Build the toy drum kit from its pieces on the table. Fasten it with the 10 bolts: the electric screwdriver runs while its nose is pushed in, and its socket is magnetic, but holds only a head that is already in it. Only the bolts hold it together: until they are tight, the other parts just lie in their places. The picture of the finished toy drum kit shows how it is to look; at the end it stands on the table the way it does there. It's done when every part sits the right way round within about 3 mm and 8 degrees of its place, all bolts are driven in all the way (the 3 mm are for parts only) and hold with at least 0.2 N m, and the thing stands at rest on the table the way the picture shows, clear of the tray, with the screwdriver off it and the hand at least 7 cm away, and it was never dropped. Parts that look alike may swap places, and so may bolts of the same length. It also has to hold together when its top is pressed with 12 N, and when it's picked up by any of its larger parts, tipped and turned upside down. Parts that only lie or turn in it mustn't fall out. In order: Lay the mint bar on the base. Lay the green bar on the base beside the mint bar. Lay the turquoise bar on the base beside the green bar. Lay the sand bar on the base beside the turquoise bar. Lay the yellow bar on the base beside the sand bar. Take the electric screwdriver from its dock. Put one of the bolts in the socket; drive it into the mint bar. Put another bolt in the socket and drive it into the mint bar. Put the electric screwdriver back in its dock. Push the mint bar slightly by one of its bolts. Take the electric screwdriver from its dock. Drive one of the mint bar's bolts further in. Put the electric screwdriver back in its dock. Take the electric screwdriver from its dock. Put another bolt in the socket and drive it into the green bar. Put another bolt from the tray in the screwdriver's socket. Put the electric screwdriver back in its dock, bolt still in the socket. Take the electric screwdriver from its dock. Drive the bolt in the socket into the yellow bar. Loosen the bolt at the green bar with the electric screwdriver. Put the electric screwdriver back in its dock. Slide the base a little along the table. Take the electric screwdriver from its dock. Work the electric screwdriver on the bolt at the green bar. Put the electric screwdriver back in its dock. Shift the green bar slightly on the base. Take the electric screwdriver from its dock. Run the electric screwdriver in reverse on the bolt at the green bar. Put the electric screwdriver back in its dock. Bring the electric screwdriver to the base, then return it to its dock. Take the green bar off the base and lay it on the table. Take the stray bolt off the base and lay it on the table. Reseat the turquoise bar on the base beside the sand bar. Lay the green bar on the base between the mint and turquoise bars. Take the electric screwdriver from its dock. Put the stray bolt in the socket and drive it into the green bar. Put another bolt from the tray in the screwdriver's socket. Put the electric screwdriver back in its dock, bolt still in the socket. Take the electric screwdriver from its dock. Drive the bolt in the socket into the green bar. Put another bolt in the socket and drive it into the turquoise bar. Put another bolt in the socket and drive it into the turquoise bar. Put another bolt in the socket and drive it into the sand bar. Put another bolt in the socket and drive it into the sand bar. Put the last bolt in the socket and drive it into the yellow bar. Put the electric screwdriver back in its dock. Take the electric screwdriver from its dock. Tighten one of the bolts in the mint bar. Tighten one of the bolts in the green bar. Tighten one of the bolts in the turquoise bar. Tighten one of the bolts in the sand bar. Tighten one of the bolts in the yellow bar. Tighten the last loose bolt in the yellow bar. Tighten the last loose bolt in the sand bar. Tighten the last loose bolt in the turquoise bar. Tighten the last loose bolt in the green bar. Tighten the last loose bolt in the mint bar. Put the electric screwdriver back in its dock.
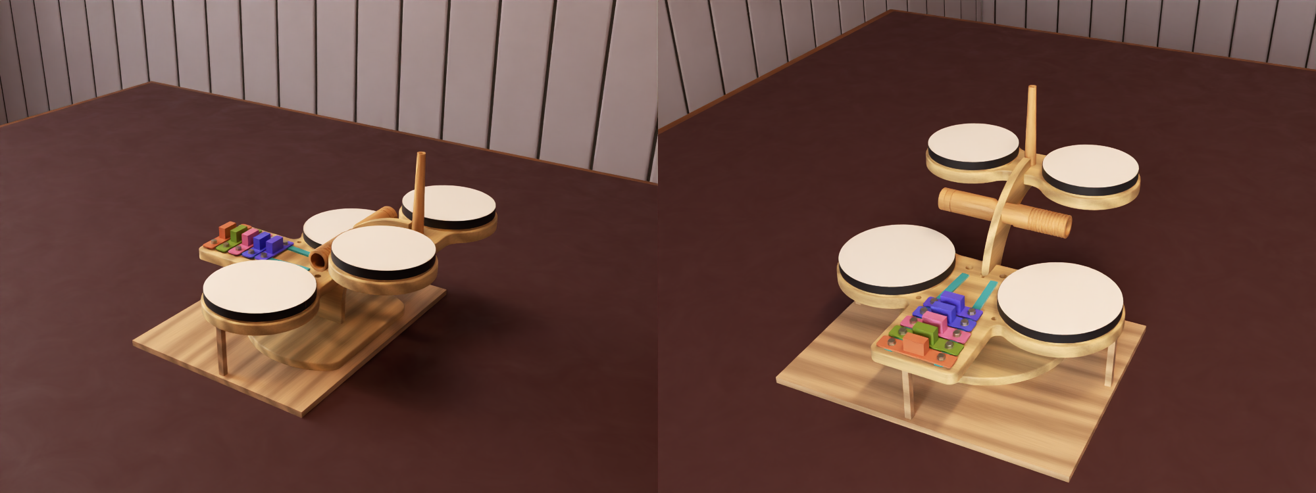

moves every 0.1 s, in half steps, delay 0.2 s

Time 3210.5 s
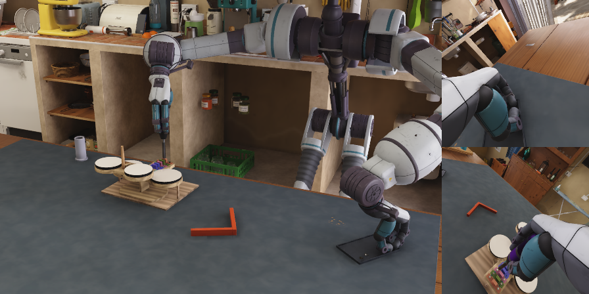C521 R451642661501600500489501401025t522536653i533580654m509582654e447606799 L616695556504600499420503440000t524455633i527428636m509446593e674598598

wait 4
Li499498501
hold
Lt500498500i500502500
Rm499484494 Lt500495500i501505500
Li501505500
Lt500496500i501505500
Lt500501500i500501500
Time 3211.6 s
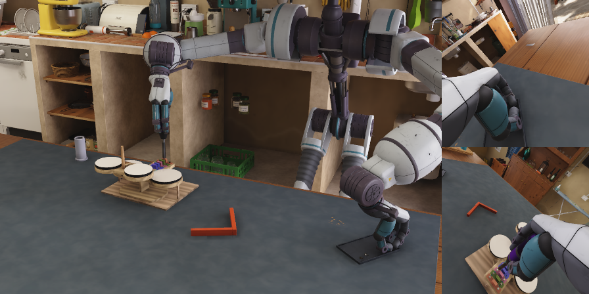C521 R451642661501600500489501401025t522536653i533580654m509582654e447606799 L616695557504600499420503440000t524452633i527431636m509446593e674598598

Lt500499499i500502499m500500498
Lm500500497
Lm500500496
Lm500500497
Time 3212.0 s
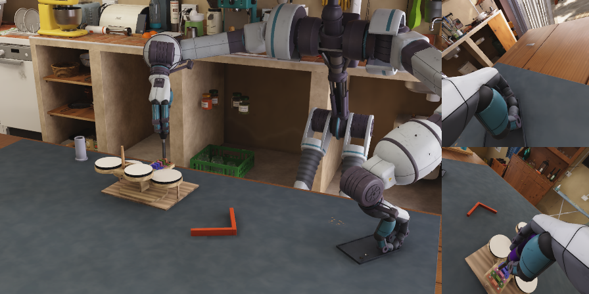C521 R451642661501600500489501401025t522536653i533580654m509582654e447606799 L616695556504600499420503440000t524451633i528433635m509446591e674598598

Lm500500497
hold
hold
hold
hold
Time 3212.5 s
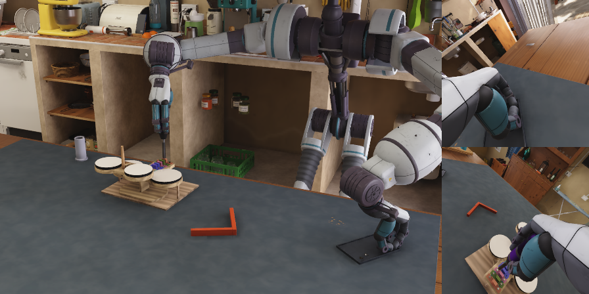C521 R451642661501600500489501401025t522536653i533581654m509582654e447606799 L616695556504600499420503440000t524451633i528433635m509446587e674598598

hold
Rt501526491
Ri499491498
hold
Ri499490497 Lt500498499
L501500502i500502499m500500499
Ri498491497 L501496502m500500498
Rm499485494 L501492502
L500490500
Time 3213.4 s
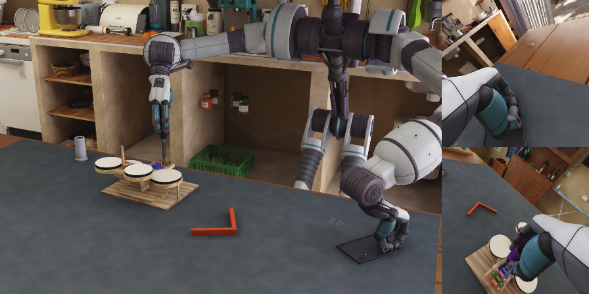C521 R451642661501600500489501401025t522536653i534580654m509582654e447606799 L616695557504600499420503440000t524451633i528433635m509446586e674598598

L500490500m500500499
Rm500484493 L500492500
Rt501527491 L500494500
hold
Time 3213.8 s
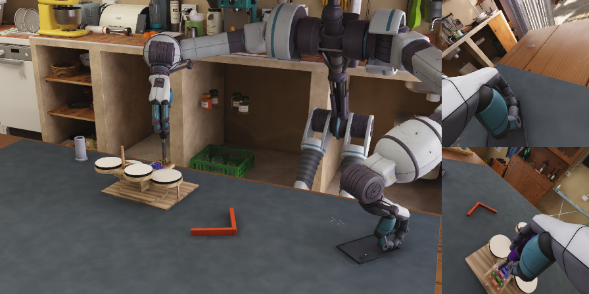C521 R451642661501600500489501401025t522536653i534581654m509582654e447606799 L616693557504600499420503440000t524451633i528433635m509446585e675597598

hold
hold
Rm499484494
hold
hold
hold
Rt501526491
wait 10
L501502502
L501504502
L503508501
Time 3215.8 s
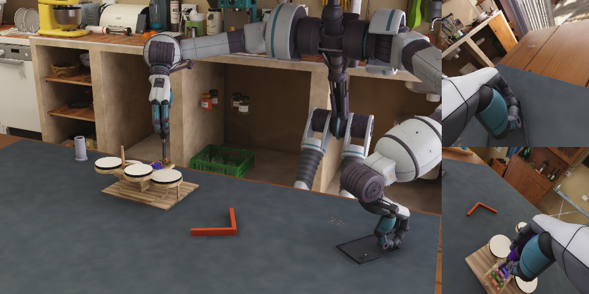C521 R451642661501600500489501401025t522536653i534581654m509582654e447606799 L616693557504600499420503440000t524451633i528433635m509446585e675597598

L502512499
L500514500
L498510501
Lt500499500i500501500
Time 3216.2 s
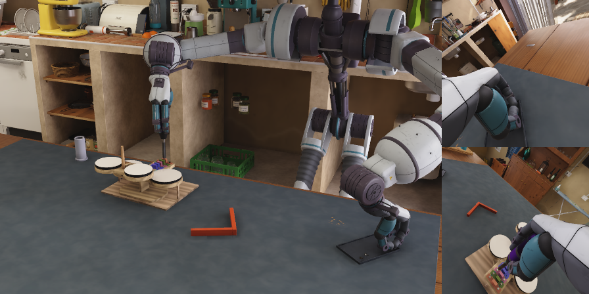C521 R451642661501600500489501401025t522536653i534581654m509582654e447606799 L616695557504600499420503440000t524451633i528433635m509446585e674598598

Lt500501500i500499500
hold
Lt500501500i500498500
Lt500501500
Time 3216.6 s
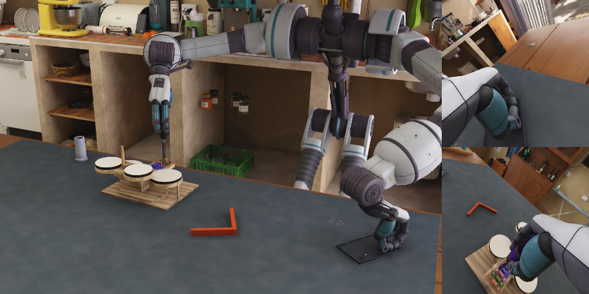C521 R451642661501600500489501401025t522536653i534581654m509582654e447606799 L616695557504600499420503440000t524452633i528433635m509446585e674598598

Lt500502500i499497501
Lt500503500i499494501
Li499493501
hold
Li499495502
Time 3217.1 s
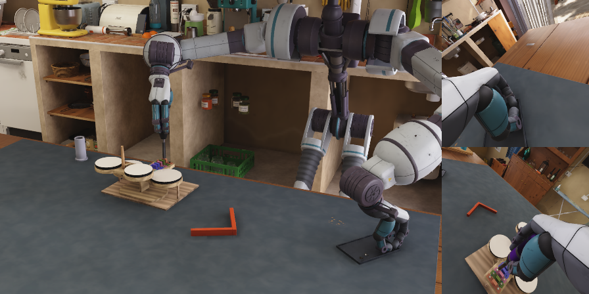C521 R451642661501600500489501401025t522536653i534581654m509582654e447606799 L616695557504600499420503440000t524455633i527430634m509446585e674598598

hold
L501504502
hold
L501502502i499496503
L501498502
L503492501m500500507
L498480508i500499501m500499508e506484499
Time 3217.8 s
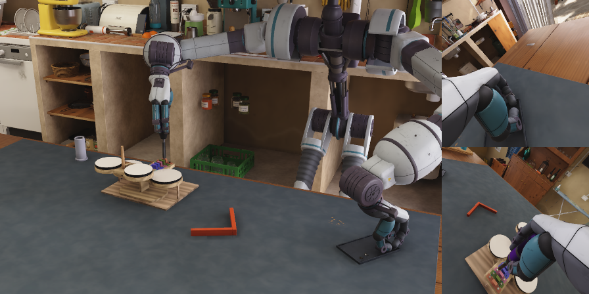C521 R451642661501600500489501401025t522536653i534581654m509582654e447606799 L616695557505600499420503440000t524456633i527427635m509446585e674598598

Rm499484493 L491468520m500500507
L482468528i500502499
L481480530i500502499
Rt501527491 L487492520
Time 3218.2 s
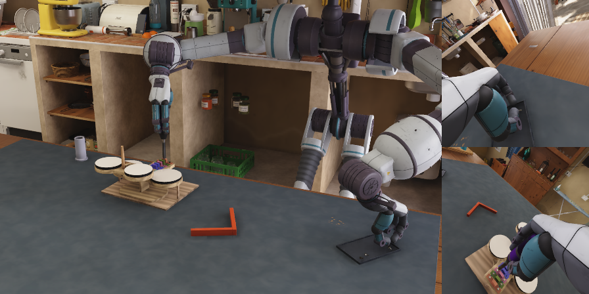C521 R451641661501600500489500401025t522536653i534581654m509582654e447607799 L614690560504600498420502440000t524456633i527426636m509446593e675595598

L495498508
hold
hold
hold
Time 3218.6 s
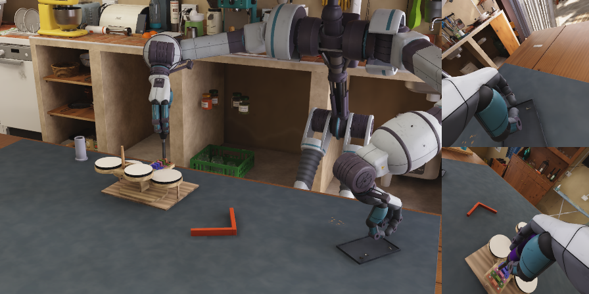C521 R451642661501600500489501401025t522536653i534581654m509582654e447607799 L612689563504600499420503440000t524456633i527428636m509446593e675595598

hold
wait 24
L502502499500496500500
L503504493500492500500
L508510486500482500500
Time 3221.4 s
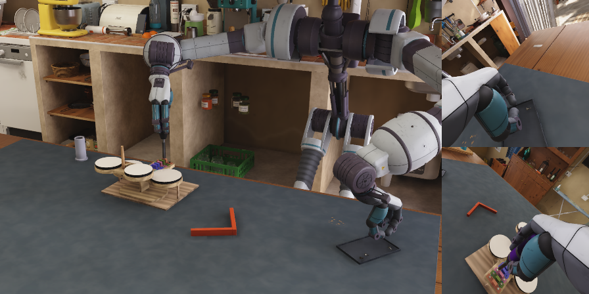C521 R451642661501600500489501401025t522536653i534581654m509582654e447607799 L612689563504600499420503440000t524456633i527428636m509446593e675595598

L512514478500468500500
L516518473500462500500e498514501
L514518477500468500500
L509518485500478500500
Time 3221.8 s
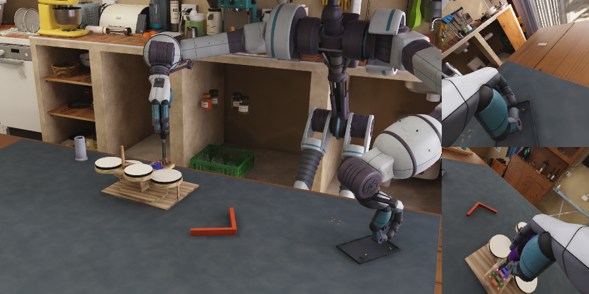C521 R451642661501600500489500401025t522536653i534581654m509582654e447607799 L614691560505600500431503427000t524456633i527428636m509446593e675598598

L505518492498488501500
L502514496
L501508497
L502506499
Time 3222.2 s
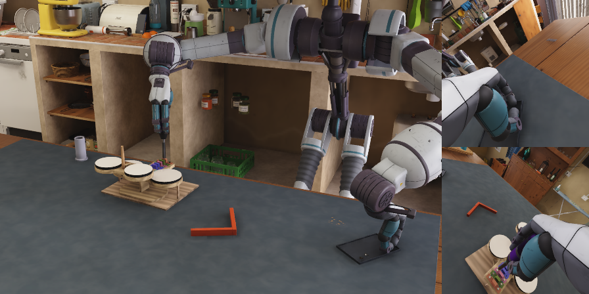C521 R451642661501600500489500401025t522536653i534581654m509582654e447607799 L616695557505600500442503418000t524456633i527428636m509446593e674600599

L502506499t501500501
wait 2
Li500501500
hold
Lt501501502
Lt501502502
hold
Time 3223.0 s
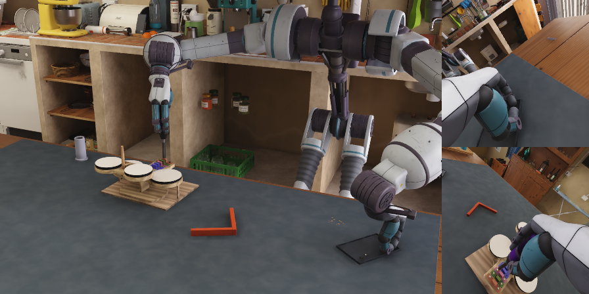C521 R451642661501600500489500401025t522536653i534581654m509582654e447607799 L616695557504600499442502418000t524455633i527429635m509446593e674600599

L503504501i500499500
hold
Lt501502502
hold
hold
Lt501502502
hold
hold
Lt501503502
hold
L500504500
hold
L500504500
hold
hold
hold
Lt500503502
Lt499503502
hold
hold
L500502500
hold
hold
hold
Lt499502501
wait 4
Lt499498500i500503500
